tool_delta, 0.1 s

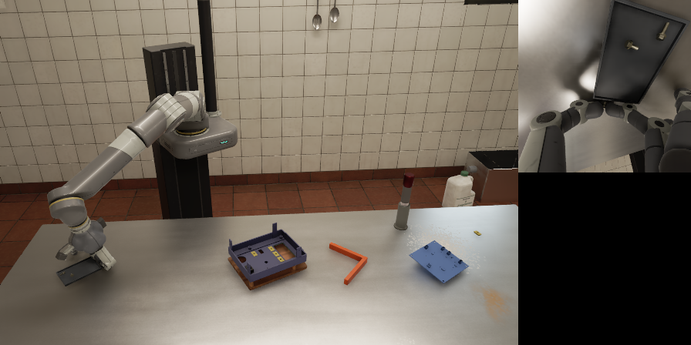R -515 877 1053, 11 97 23, -78 -6 62, 2, tips 0 -14 158, 30 117 163, 0 11 160, -30 116 164. Base. Camera 883, -1 47 88, 100 2 0

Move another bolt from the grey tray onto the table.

R500500500501500500505t500497500i500498502m500503500r500500500 B500500500
